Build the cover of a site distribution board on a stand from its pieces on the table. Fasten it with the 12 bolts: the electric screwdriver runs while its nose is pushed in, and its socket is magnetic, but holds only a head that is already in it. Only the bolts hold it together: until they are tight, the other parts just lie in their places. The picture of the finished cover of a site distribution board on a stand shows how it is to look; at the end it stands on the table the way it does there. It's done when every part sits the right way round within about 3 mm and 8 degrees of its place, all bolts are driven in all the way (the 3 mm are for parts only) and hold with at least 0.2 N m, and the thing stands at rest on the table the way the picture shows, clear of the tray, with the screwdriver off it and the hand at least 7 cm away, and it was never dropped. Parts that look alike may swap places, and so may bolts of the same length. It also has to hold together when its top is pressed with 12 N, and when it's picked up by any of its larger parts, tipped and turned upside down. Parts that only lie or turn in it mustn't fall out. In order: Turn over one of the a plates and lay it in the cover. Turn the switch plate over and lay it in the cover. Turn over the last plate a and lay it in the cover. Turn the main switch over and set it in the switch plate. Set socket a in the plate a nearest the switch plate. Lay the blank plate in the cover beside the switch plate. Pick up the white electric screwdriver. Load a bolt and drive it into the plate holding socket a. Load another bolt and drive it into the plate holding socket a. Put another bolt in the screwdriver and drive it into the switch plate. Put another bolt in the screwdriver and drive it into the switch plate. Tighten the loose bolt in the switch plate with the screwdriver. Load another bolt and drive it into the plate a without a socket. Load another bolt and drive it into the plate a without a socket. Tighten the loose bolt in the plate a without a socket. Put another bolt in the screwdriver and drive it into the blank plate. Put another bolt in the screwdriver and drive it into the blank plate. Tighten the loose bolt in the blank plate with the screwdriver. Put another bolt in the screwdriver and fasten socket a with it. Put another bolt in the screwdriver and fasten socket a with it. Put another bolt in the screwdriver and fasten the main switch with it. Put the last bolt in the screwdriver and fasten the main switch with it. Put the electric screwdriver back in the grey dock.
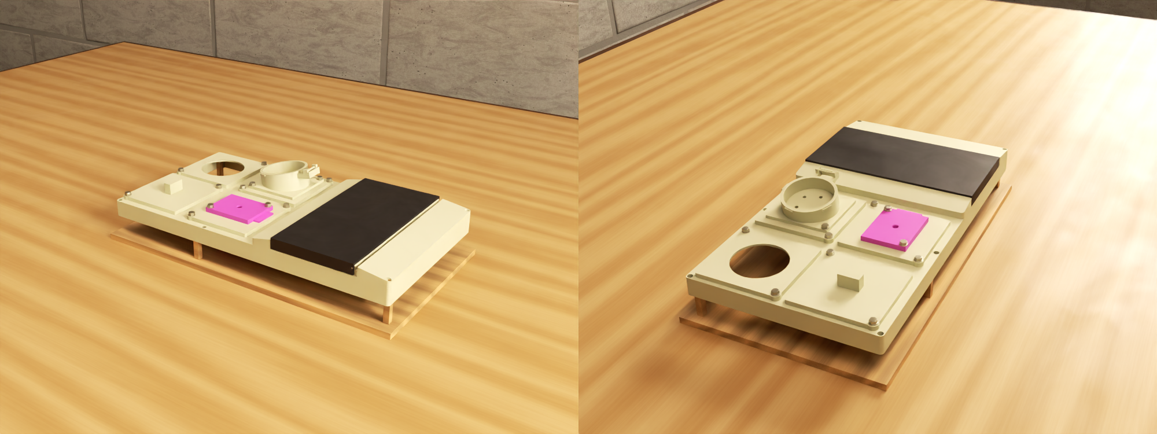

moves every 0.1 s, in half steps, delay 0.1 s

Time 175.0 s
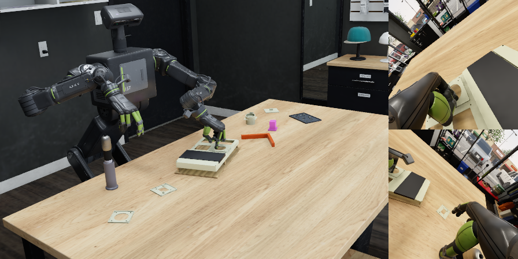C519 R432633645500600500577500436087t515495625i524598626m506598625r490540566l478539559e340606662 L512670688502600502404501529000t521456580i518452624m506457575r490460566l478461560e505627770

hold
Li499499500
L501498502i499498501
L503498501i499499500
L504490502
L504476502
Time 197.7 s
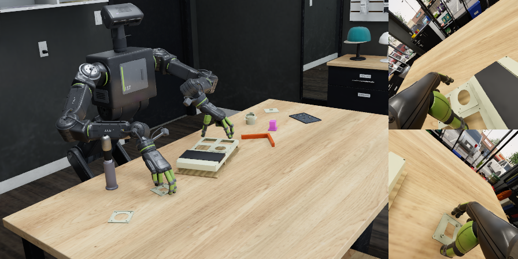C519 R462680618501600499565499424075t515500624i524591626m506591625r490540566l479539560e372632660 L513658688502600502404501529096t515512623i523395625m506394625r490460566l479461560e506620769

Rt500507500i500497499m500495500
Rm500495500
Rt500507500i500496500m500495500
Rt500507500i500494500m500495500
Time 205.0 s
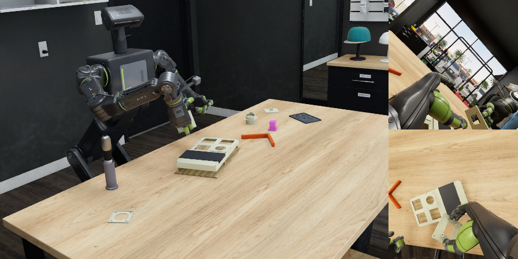C519 R484632668501543590529586458050t515514624i524576625m506583625r490543556l478542551e407613660 L493630707491496401402520508087t515505624i523406628m506400625r490460566l479461559e492663824

R521496557537512507500 Li501495498
R520496556536512506500 Li501495498
R518496552532512506500 Li501495498
R515496547529510506500 L498498501
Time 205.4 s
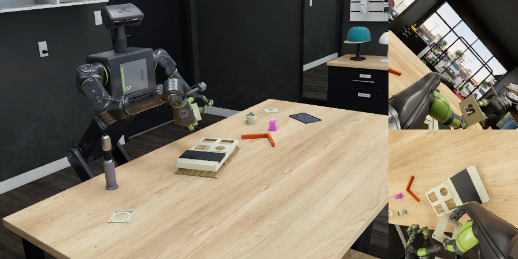C519 R489631681508518598522596481050t515514624i524576625m506583625r490543556l478542551e410620663 L493630707491496401402520508088t515505624i523405627m506400625r490460566l479461559e492663824

R511498533521506504500 Li500496498
R508500521513504502500 Li500496498
R502498511 Li500501499
Li500496498
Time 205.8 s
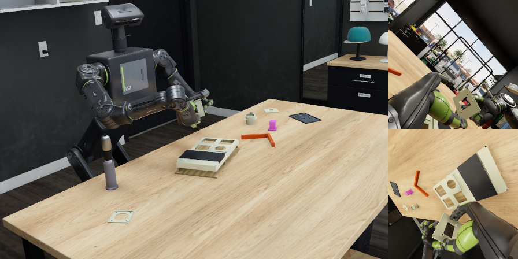C519 R492630687512505599518598493050t515514624i524576625m506583625r490543556l478542551e410623665 L493630706491496401402520508087t515505624i523405627m506400625r490460566l479461559e492663824

R498498501500500500500
hold
Li501494498
Li501495498
Li501495498
hold
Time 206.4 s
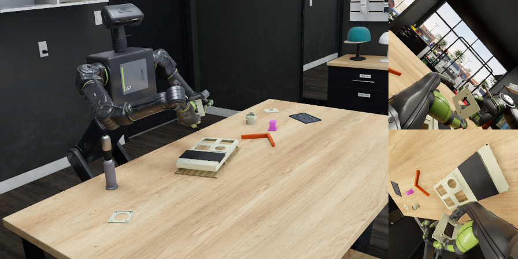C519 R492630687512504599518598493050t515514624i524576625m506583625r490543556l478542551e411623665 L493630706491496401402520508088t515505624i524405627m506400625r490460566l479461559e492663824

hold
Li500496498
Li500501499
Li500496498
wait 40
L500498496
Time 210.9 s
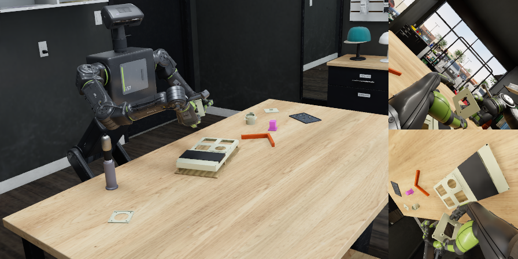C519 R492630687512504599518598493050t515514624i524576625m506583625r490543556l478542551e411623665 L493630706491496401402520508087t515505624i523405627m506400625r490460566l479461559e492663824

L498498489
L496500482
L496500474498498501500
L496500470499498503500
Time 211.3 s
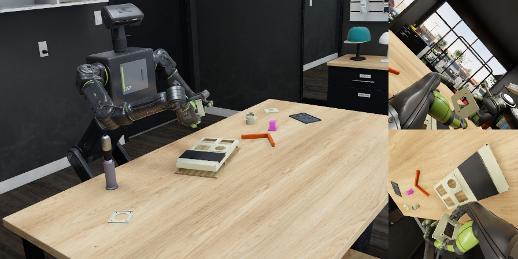C519 R492630687512504599518598493050t515514624i524576625m506583625r490543556l478542551e411623665 L493630702491495400402520507087t515505624i523405627m506400625r490460566l479461559e491665820

L495498468
L495496473
L496496479500498500500e500498474
L498496485
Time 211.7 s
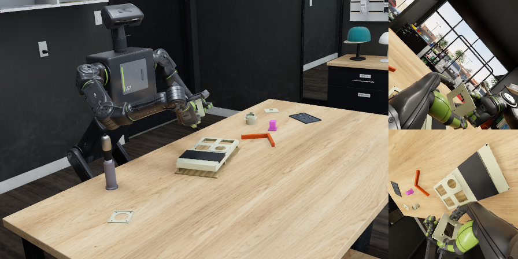C519 R492630687512504599518598493050t515514624i524576625m506583625r490543556l478542551e411623665 L492630696492495400402519507087t515505624i523405627m506400625r490460566l479461559e490665813

L498496489
L498496489
L499498491
L500498496
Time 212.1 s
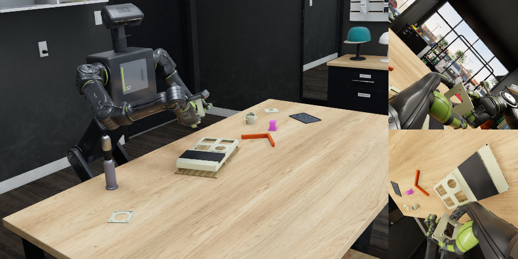C519 R491630687512504599518598493050t515514624i524576625m506583625r490543556l478542551e410623665 L492630693493495400402519506087t515505624i523405627m506400625r490460566l479461559e490665810

L499498498
hold
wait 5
Lt500495500i501495498m500505500
hold
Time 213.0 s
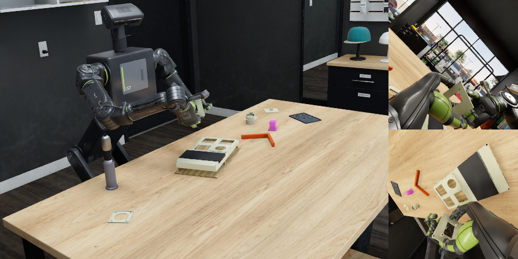C519 R491630687512504599518598493050t515514624i524576625m506583625r490543556l478542551e410623665 L492630693492495400402519506086t515504624i523405627m506401625r490460566l479461559e490665809

Lt500495500m500505500
Lt500496500i500496498m500505500
Lt500495500i500496498m500505500
Li500492498m500505500
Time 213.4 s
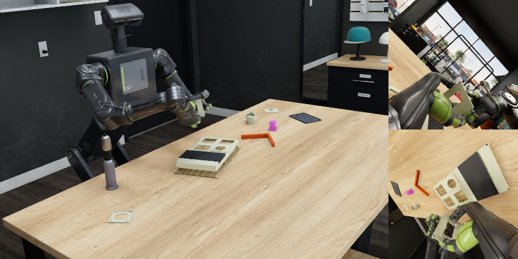C519 R491630687512504599518598493050t515514624i524576625m506583625r490543556l478542551e410623665 L492630693492495400402519506077t515499624i523405627m506408625r490460566l479461559e490665809

Lt500501500i500491498m500505500
Lm500505500
Lt500498500m500501500
Lt500493500i500501500m500502500r500500499l500500499
Lt500492500r500500497l500500497
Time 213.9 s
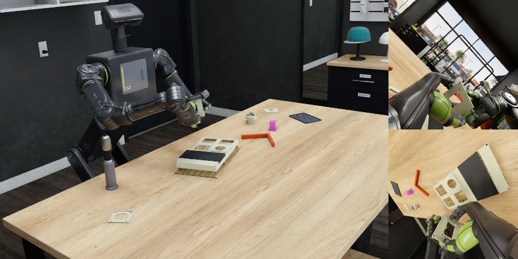C519 R491630687512504599518598493050t516514624i524576625m506583625r490543556l478542551e410623665 L492630693493495400402519506078t515498624i523398626m506412625r490460566l479461559e490665809

Lm500503500
Lr500500497
Lm500504499r500500497l501499498
Ll501499498
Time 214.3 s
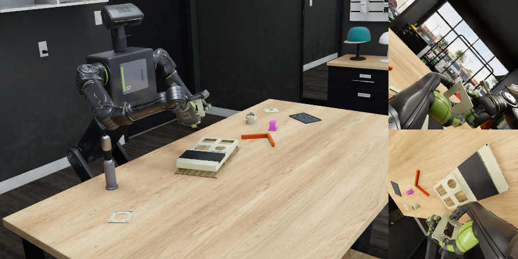C519 R492630687513504599518598493050t516514624i524576625m506583625r490543556l478542551e410623665 L492630693492495400402519507074t515496624i523404627m506411625r491460562l479461556e490665809

Lr499499498
Lm500504500l500499498
hold
Lr500499499
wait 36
Lt499495501
hold
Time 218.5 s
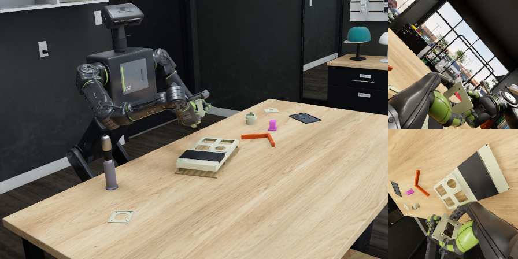C519 R492630687512504599518598493050t516514624i524576625m506583625r490543556l478542551e410623665 L492630693492495400402519506074t515497624i523403627m506412625r490458559l479459553e490665809

hold
hold
hold
Lt500494500
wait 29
Lt500497500i500498499m500502500
Lt500499500i500499500m500501500
Lt500501500i500498500m500498500
Lt500503500i500497499m500496500
Lt500503500
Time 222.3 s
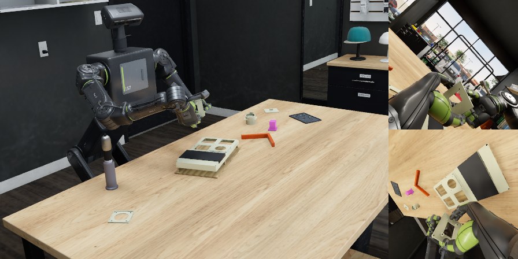C519 R492630687512504599518598493050t516514624i524576625m506583625r490543556l478542551e410623665 L492630693493495400402519506076t515498624i523403627m506410625r490458559l479459553e490665809

Li500501500
Lt500504500m500493500r500500502l500500502
Lt500504500i501495498m500494500r500500503l500500503
Li501495498r500500504
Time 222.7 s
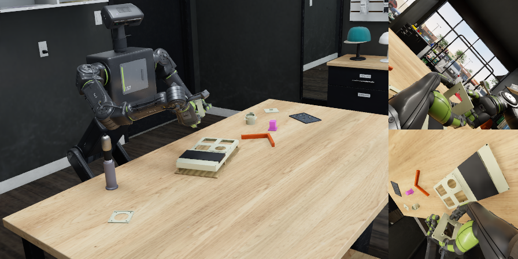C519 R491630687512504599518598493050t516514624i524576625m506583625r490543556l478542551e410623665 L492630693493495400402519506081t515503624i523408628m506404625r490459560l478459554e490665809

Li501494498
Li501495498r500500502l500500502
Li501495498r500500502
Li500495498
Li500495498l500501501
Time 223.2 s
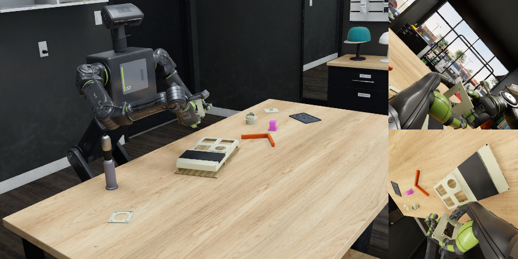C519 R491630687512504599518598493050t516514624i524576625m506583625r490543556l478542551e410623665 L492630693493495400402519506086t515505624i523406628m506402625r490459565l478459558e490665809

Lt500495500i500494498m500505500r500501502l501502502
hold
Lt500495500m500505500r500501501
Lt500496500m500505500
Lt500495500m500505500
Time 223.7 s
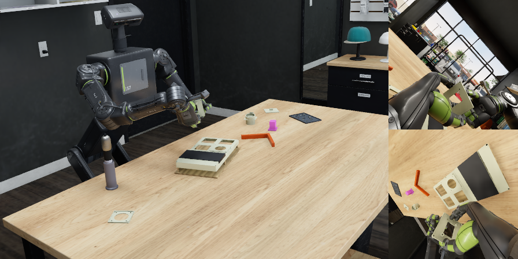C519 R491630687512504599518598493050t516514624i524576625m506583625r490543556l478542551e410623665 L492630693492495400402519506077t515499624i523405627m506408625r490460566l479461560e490665809

Li501495498m500505500
Lt500501500i501491498m500505500
Lt500498500i500492498m500501500
Lt500493501i500496499m500502500r500500498l500500498
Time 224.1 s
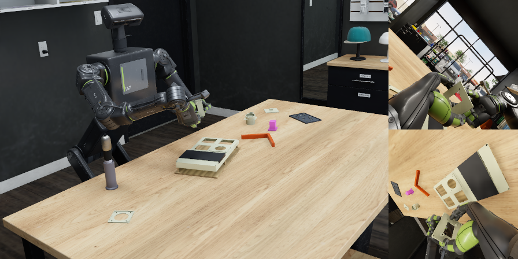C519 R491630687512504599518598493050t516514624i524576625m506583625r490543556l478542551e410623665 L492630693493495400402519506078t515498624i524400626m506412625r490460566l479461560e490665809

Lr500500497
Lt500493500r500500497l501500497
Lm500503500r500500497
Lt500495500r500500497l501500497
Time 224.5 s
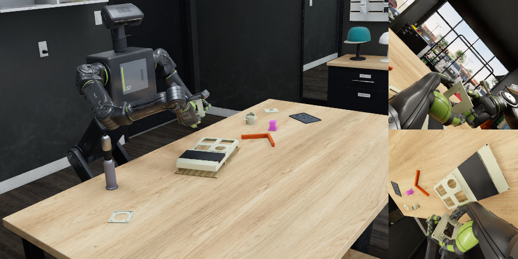C519 R492630687513504599518598493050t516514624i524576625m506583625r490543556l478542551e410623665 L492630693492495400402519507076t515496624i524399626m506411626r490460563l479461557e490665809

Lr500500497
Lr500499498l500499498
hold
Lr499499499
Lr499499499l500499499
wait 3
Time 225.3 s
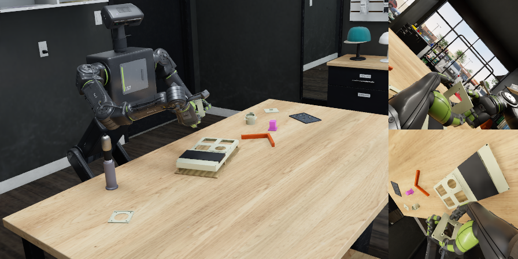C519 R492630687512504599518598493050t516514624i524576625m506583625r490543556l478542551e410623665 L492630693492495400402519506076t515497624i524399626m506411626r490459559l479459553e490665809

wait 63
Lm500503499
hold
hold
hold
hold
hold
hold
hold
hold
hold
Lt499494500
hold
hold
hold
Lm500503500
Lt500495500
hold
hold
hold
hold
hold
hold
hold
hold
hold
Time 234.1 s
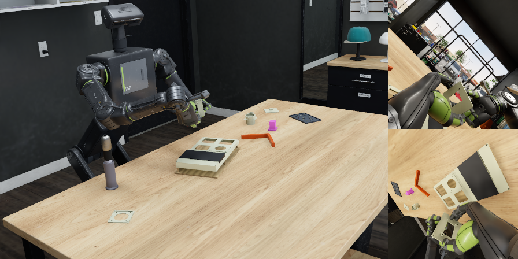C519 R492630687512504599518598493050t516514624i524576625m507583626r490543556l478542551e410623665 L492630693492495400402519506076t515497624i524399626m506411625r490459559l479459553e490665809

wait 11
Lt501494501
hold
Lt500497500m500502500
Lt500499500m500501500
Lt500502500i500498500m500498500
Lt500504500m500496500
Lt500510500i500498499m500489500r500500501l500500501
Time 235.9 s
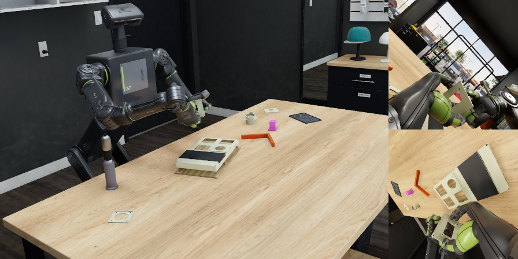C519 R492630687512504599518598493050t516514624i524576625m506583626r490543556l478542551e410623665 L492630693493495400402519506079t515498624i524399626m506410625r490459559l479459553e490665809

Li500497499r500501503l500502502
Lt500505500r500501505l500502503
Li500498500r500501505l501501503
L499498506t500499500r500500502l501501502
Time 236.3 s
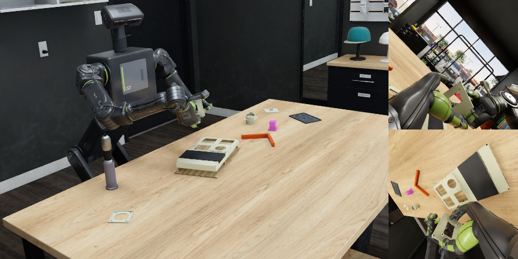C519 R491630687512504599518598493050t516514624i524576625m506583626r490543556l478542551e410623665 L492630693493495400402519506094t515508624i523398625m506400625r490460563l478461556e490665809

L499498510i500502500r500500502l501500502
L502500518t500505498i500496499m500494500l500500502
L502500529
L504500540t500505499
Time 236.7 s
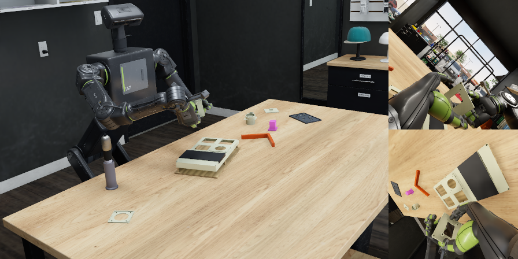C519 R491630687512504599518598493050t516514624i524576625m506583626r490543556l478542551e410623665 L492630695492495400402519506096t515509624i523396625m506397625r490460566l479461558e490665813

L503500547l500500501e508496544
L503500543
L502500529
L501498516
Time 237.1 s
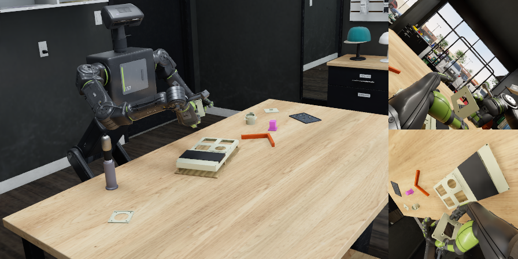C519 R492630687512504599518598493050t516514624i524576625m506583626r490543556l478542551e410623665 L493631704493495400402519506096t515513623i523394624m506394625r490460566l478461559e491665822

hold
hold
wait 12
Lt500497501i500503501m500502500
Lt500492501i500508501m500506500
